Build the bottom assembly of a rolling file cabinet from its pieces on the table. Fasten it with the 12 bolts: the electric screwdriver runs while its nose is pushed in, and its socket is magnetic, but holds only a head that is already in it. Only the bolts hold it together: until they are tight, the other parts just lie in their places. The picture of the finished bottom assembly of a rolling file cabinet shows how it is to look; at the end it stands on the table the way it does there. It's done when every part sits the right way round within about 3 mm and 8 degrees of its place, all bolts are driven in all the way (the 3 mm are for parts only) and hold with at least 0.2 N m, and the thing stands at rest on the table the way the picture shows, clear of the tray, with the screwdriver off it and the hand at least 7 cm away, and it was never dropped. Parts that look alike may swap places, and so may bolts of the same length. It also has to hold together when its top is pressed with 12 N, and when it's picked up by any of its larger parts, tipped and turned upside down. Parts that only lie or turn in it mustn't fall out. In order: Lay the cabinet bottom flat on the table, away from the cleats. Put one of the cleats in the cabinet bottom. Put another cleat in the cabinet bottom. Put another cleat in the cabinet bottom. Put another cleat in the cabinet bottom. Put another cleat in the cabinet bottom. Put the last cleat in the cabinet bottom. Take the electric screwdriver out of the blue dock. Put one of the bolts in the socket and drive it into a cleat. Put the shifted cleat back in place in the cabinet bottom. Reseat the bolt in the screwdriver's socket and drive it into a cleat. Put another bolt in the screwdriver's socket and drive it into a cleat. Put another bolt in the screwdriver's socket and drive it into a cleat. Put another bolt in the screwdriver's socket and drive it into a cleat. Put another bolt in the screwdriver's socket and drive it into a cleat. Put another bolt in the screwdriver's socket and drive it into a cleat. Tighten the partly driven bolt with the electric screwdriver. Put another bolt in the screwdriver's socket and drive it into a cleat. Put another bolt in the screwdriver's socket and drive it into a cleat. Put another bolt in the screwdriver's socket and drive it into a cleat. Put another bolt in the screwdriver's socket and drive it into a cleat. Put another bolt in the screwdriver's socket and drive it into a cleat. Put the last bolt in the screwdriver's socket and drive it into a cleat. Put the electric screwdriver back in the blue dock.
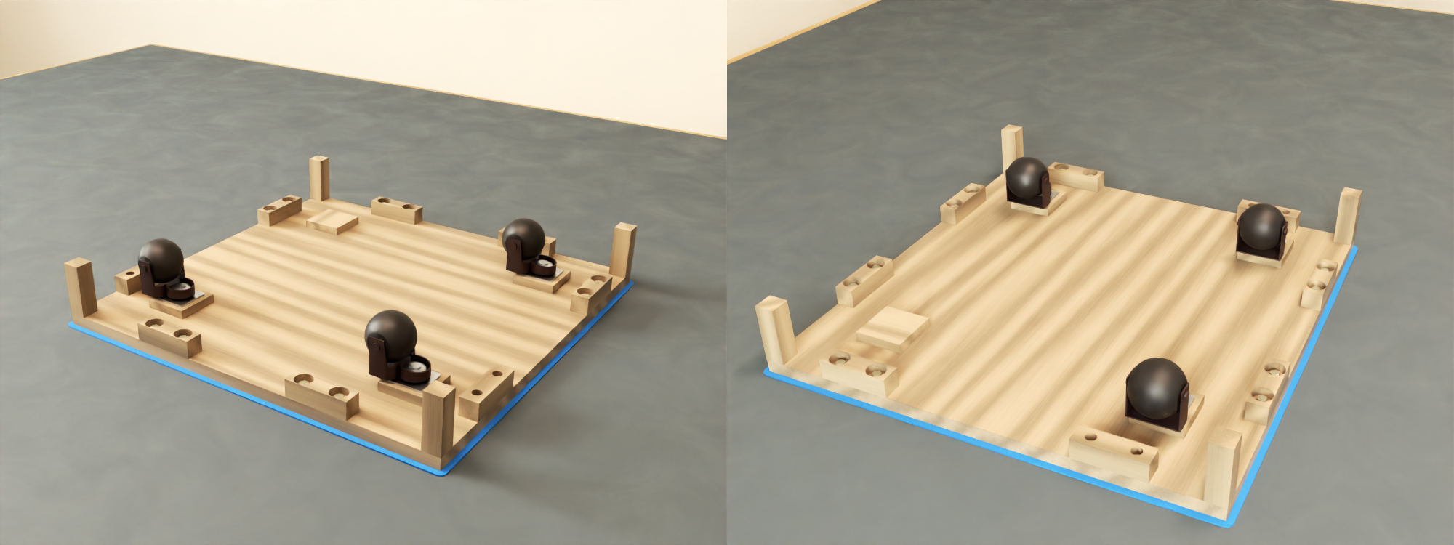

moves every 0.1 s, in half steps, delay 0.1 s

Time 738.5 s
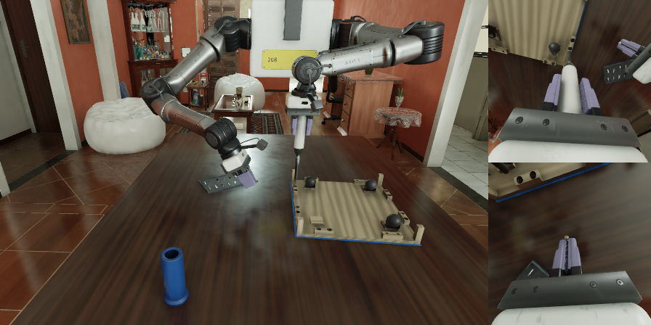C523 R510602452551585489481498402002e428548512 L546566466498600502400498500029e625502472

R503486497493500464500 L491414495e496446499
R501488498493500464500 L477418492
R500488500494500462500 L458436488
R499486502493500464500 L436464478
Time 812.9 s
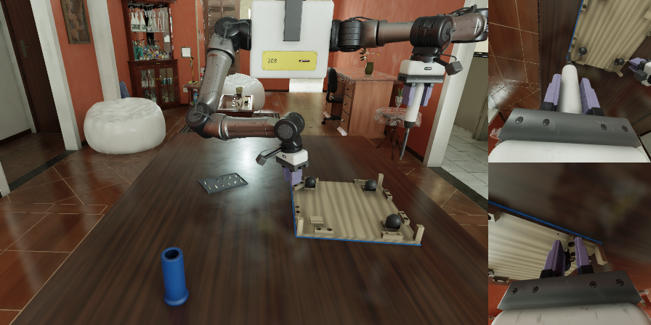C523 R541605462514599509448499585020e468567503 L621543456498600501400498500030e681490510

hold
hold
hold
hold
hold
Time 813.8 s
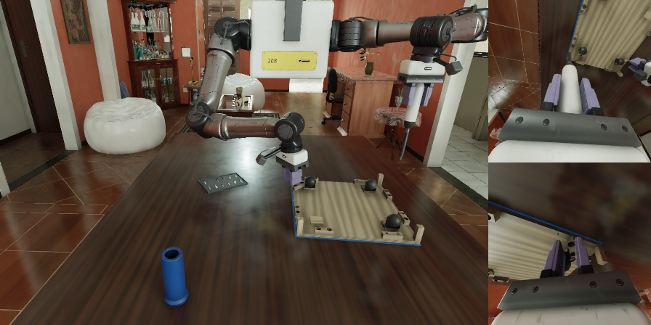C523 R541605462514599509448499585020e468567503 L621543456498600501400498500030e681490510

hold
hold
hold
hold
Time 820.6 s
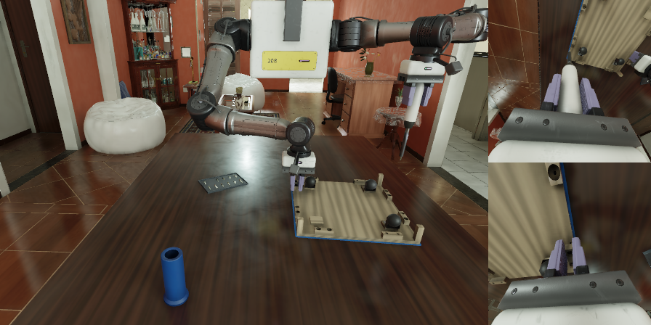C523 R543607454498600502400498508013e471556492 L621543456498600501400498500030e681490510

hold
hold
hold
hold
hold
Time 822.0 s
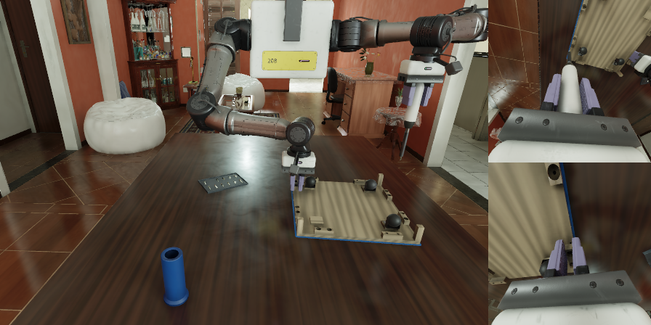C523 R543607454498600502400498508013e471556492 L621543456498600501400498500030e681490510

hold
hold
hold
hold
hold
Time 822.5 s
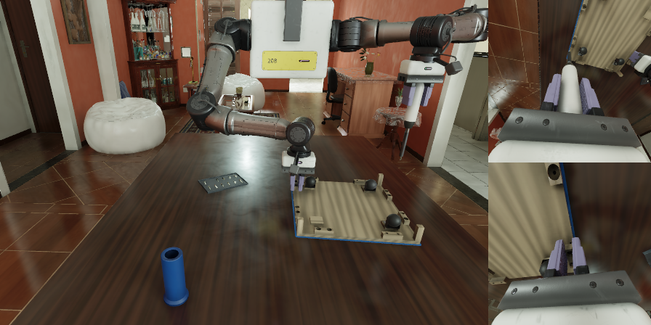C523 R543607454498600502400498508013e471556492 L621543456498600501400498500030e681490510

hold
hold
hold
hold
hold
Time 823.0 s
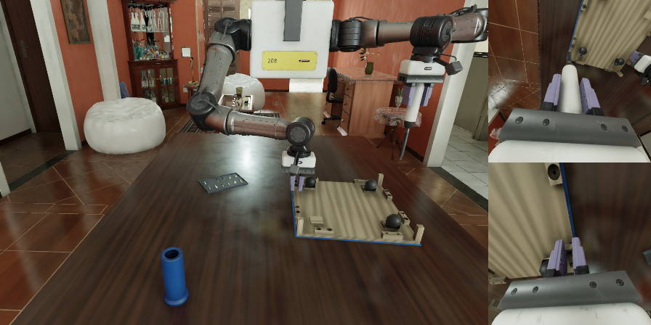C523 R543607454498600502400498508013e471556492 L621543456498600501400498500030e681490510

hold
hold
hold
hold
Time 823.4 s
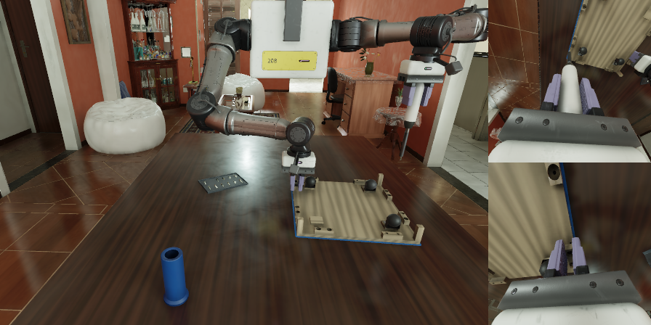C523 R543607454498600502400498508013e471556492 L621543456498600501400498500030e681490510

hold
hold
hold
hold
R499506502
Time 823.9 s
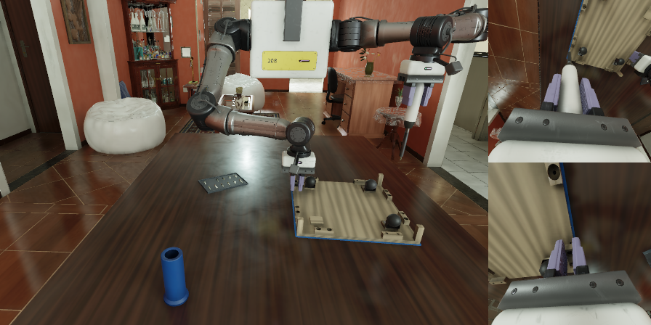C523 R543607454498600502400498508013e471556492 L621543456498600501400498500030e681490510

R500516506497502501500
R499522508496502501500
R500518506
R499514502497500501500
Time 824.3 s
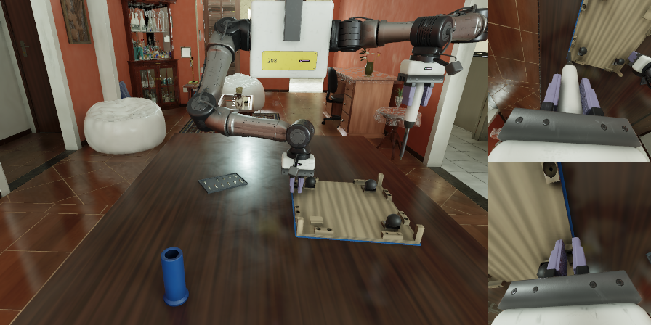C523 R543610455498600500400498509013e471557493 L621543456498600501400498500030e681490510

R501510498
R502508501
R502504501
hold
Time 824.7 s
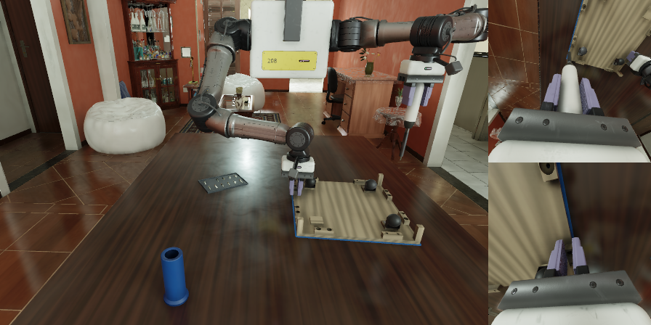C523 R543612455497600499400497509013e471558494 L621543456498600501400498500030e681490510

hold
hold
hold
hold
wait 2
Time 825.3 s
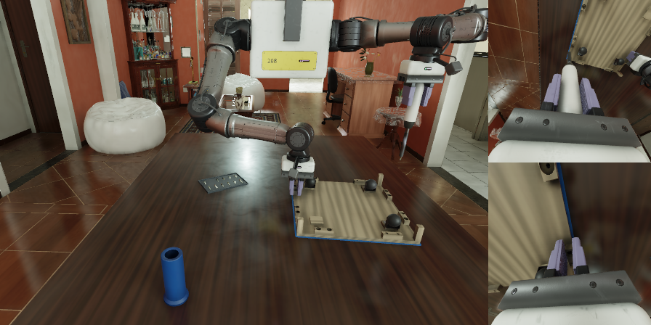C523 R543612455497600499400497509013e471558493 L621543456498600501400498500030e681490510

hold
hold
hold
hold
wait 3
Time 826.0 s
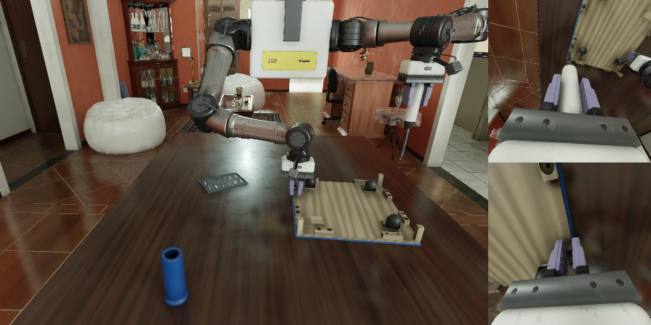C523 R543612455497600499400497509013e471558493 L621543456498600501400498500030e681490510

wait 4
R503502499
hold
R504504499
R504506499
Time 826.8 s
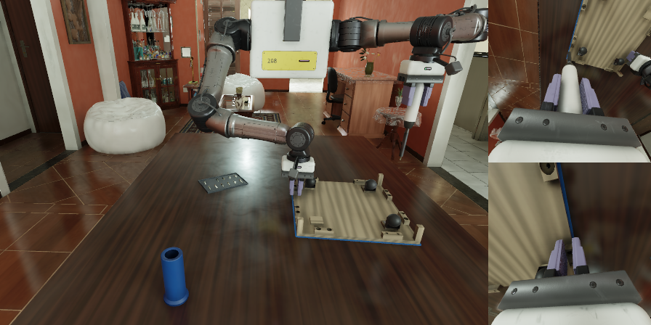C523 R543612455497600499400497509013e471558493 L621543456498600501400498500030e681490510

hold
hold
hold
hold
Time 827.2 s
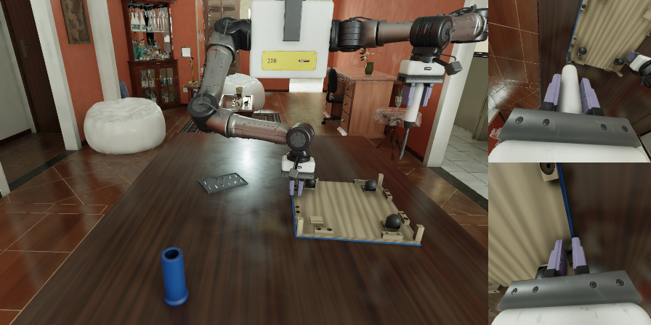C523 R543612455497600499400497509013e472558493 L621543456498600501400498500030e681490510

hold
hold
hold
hold
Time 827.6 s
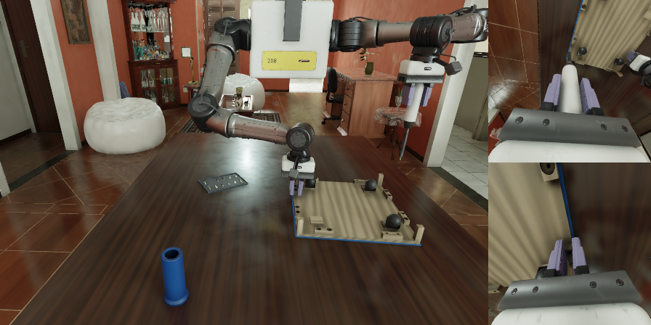C523 R543612455497600499400497509013e472558493 L621543456498600501400498500030e681490510

hold
hold
hold
hold
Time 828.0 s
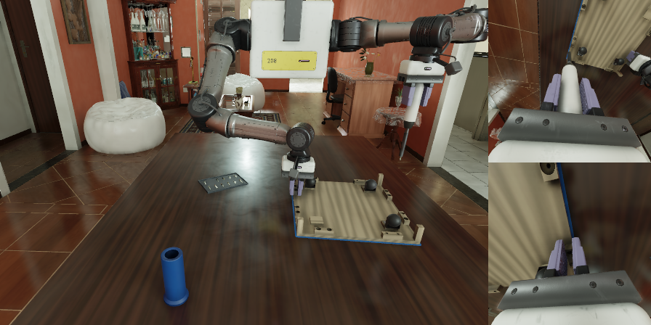C523 R543612455497600499400497509013e472558493 L621543456498600501400498500030e681490510

hold
hold
hold
hold
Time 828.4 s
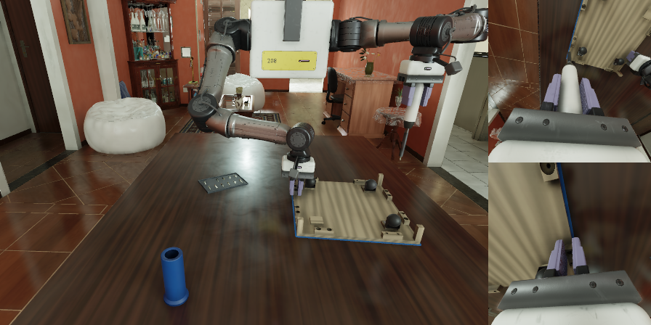C523 R543612455497600499400497509013e472558493 L621543456498600501400498500030e681490510

hold
R504506499501500498514
R504506499501500498508
hold
hold
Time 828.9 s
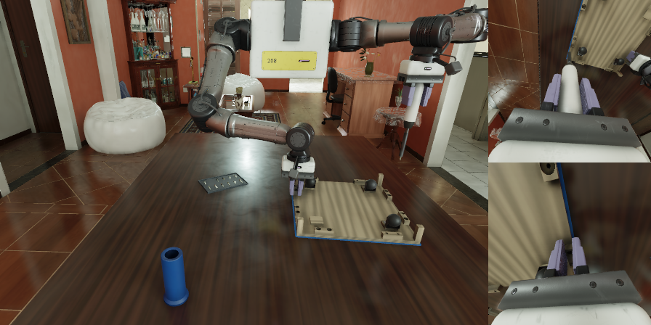C523 R543612455497600500400497509013e472558493 L621543456498600501400498500030e681490510

hold
hold
hold
hold
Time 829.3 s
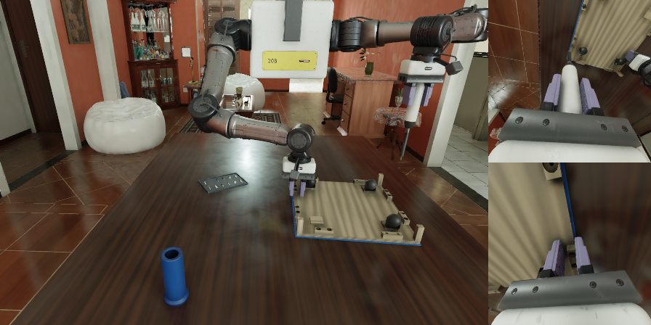C523 R544613455498600500400498509021e472558494 L621543456498600501400498500030e681490510

R500500500
hold
hold
hold
hold
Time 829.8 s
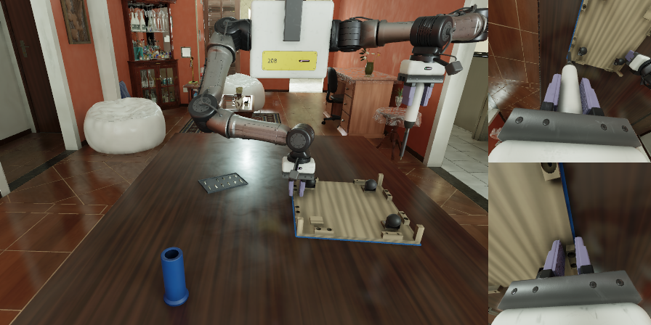C523 R544613455498600500400498509021e472558494 L621543456498600501400498500030e681490510

hold
hold
hold
hold
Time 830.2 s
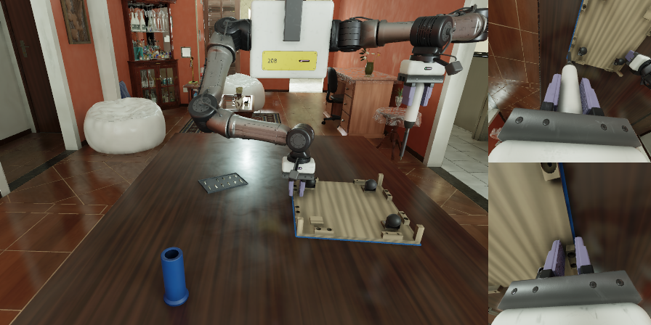C523 R544613455498600500400498509021e472558494 L621543456498600501400498500030e681490510

hold
hold
hold
hold
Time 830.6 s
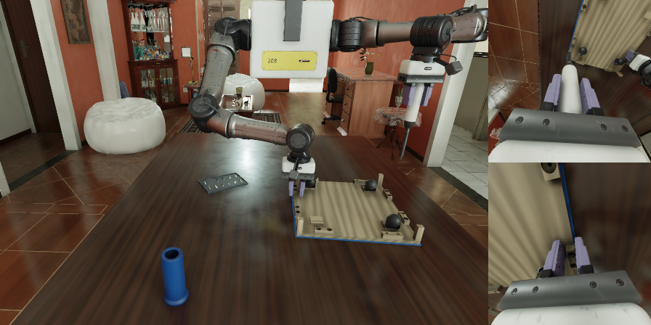C523 R544613455498600500400498509021e472558494 L621543456498600501400498500030e681490510

hold
hold
hold
hold
hold
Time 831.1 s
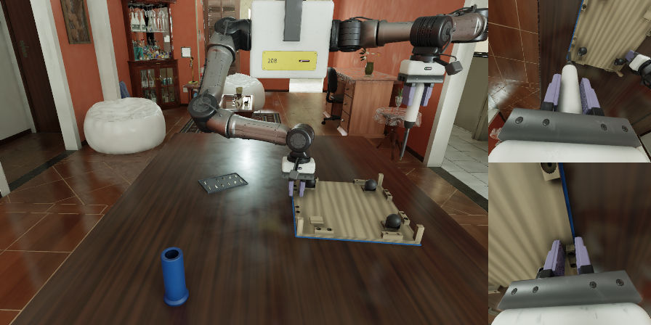C523 R544613455498600500400498509021e472558494 L621543456498600501400498500030e681490510

hold
hold
hold
hold
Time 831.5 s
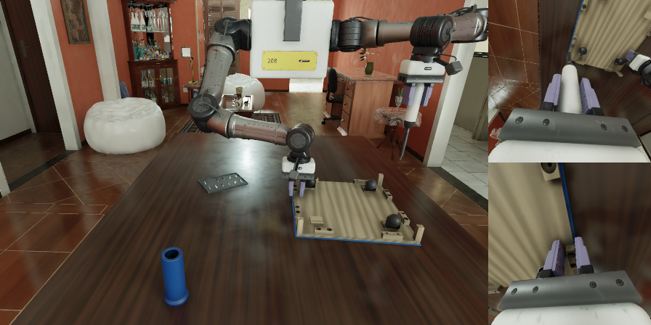C523 R544613455498600500400498509021e472558494 L621543456498600501400498500030e681490510

hold
hold
hold
hold
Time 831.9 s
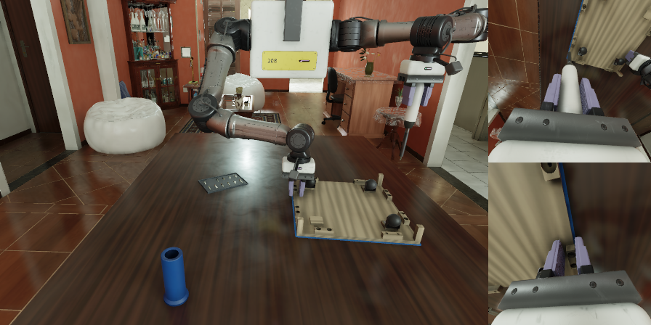C523 R544613455498600500400498509021e472558494 L621543456498600501400498500030e681490510

hold
hold
hold
hold
hold
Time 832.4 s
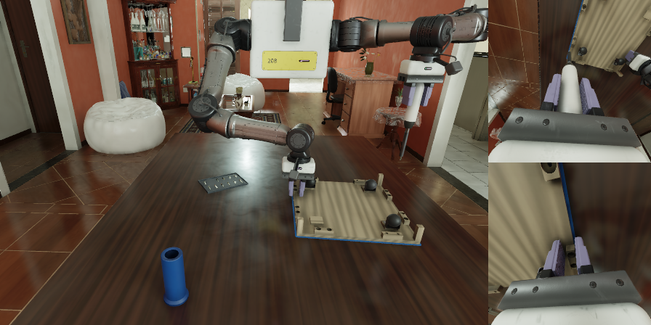C523 R544613455498600500400498509021e472558494 L621543456498600501400498500030e681490510

hold
hold
hold
hold
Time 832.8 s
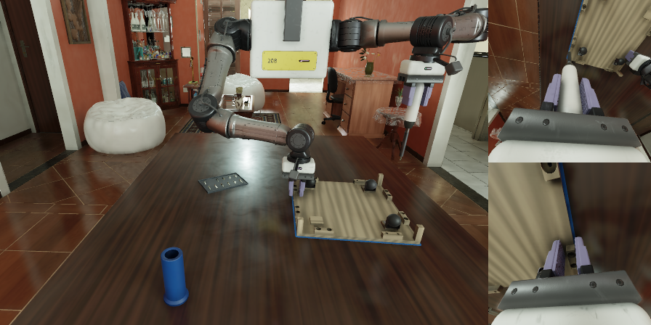C523 R544613455498600500400498509021e472558494 L621543456498600501400498500030e681490510

hold
hold
hold
hold
hold
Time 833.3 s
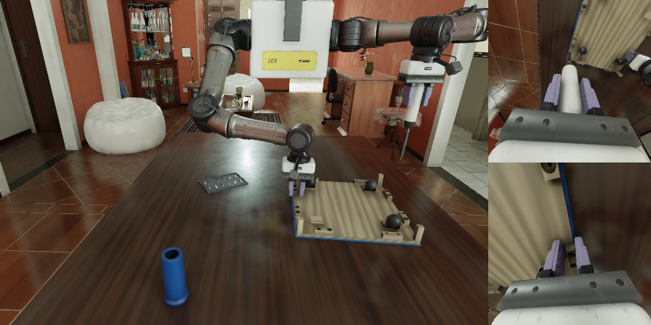C523 R544613455498600500400498509021e472558494 L621543456498600501400498500030e681490510

R500498500
R501482498
R501458496500500500503
R502436488500494500500
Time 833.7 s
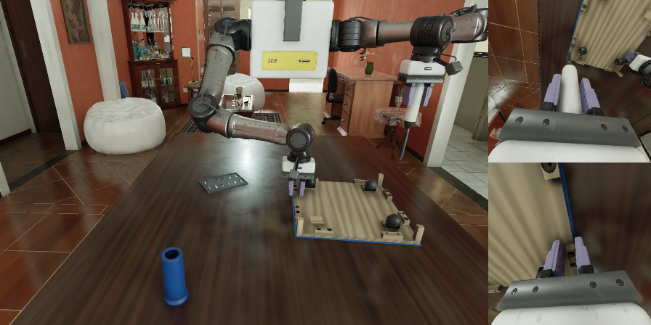C523 R544611455498600500400498509021e471558493 L621543456498600501400498500030e681490510

R501424479498484499495
R495436458498466499500
R490460437498448499489
R488478424498438499500 L484498499
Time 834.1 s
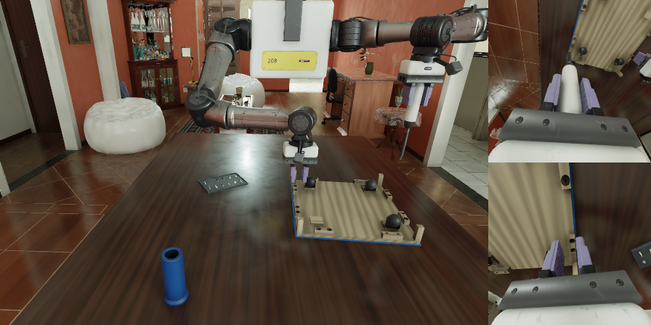C523 R544598451498600498400498497024e470551488 L621543456498600501400498500030e681490510

R491480423497434497491 L460500499
R489484427495434496500 L432500500
R483488433493434496500 L413500502
R478490440490436492500 L399498497e442488436
